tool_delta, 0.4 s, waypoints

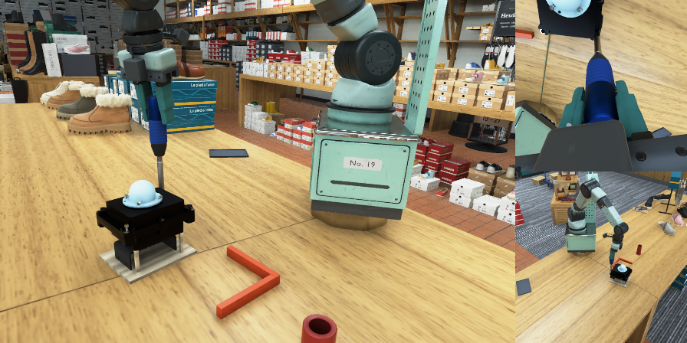R -188 127 697, 9 98 19, -91 0 42, 34. Camera 389, 1 32 95, 100 -4 0

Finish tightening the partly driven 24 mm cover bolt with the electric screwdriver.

R499500500500499500490
